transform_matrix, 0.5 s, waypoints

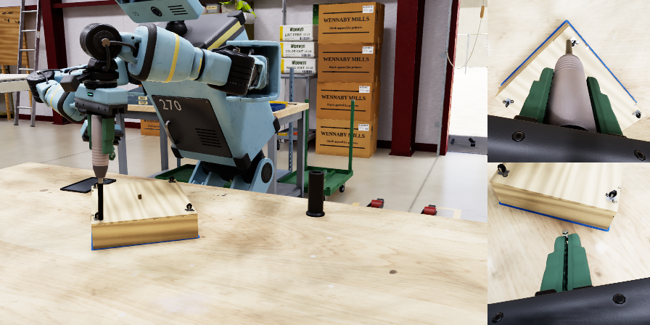R 397 -12 875, 32 77 -56, 94 -22 24, 2. L 654 307 979, 2 -8 -100, -1 -100 8, 33. Base. Camera 1254 1145 1168, -77 -60 -22, -61 79 -1
right matrix: -0.065 0.945 0.322 0.397 0.604 -0.219 0.767 -0.012 0.795 0.244 -0.556 0.875; gripper: 0.002
left matrix: 1.000 -0.013 0.023 0.654 -0.011 -0.997 -0.080 0.307 0.024 0.079 -0.997 0.979; gripper: 0.033
base: 0.000 0.000 0.000

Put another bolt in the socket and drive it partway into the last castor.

right matrix: -0.057 0.943 0.327 0.398 0.606 -0.228 0.762 -0.014 0.794 0.242 -0.558 0.874; gripper: 0.000
left matrix: 1.000 -0.012 -0.017 0.661 -0.014 -0.997 -0.070 0.308 -0.016 0.070 -0.997 0.983; gripper: 0.001
